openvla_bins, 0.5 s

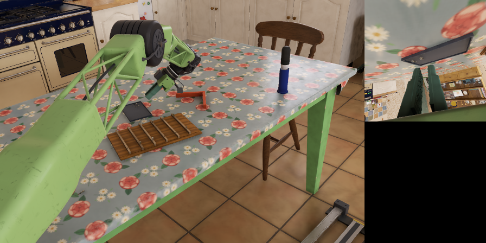R -155 -102 1382, -72 66 21, 19 48 -86, 12. Base. Camera 633, -7 -86 -50

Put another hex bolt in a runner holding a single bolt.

124 127 132 126 123 134 29 128 128 128
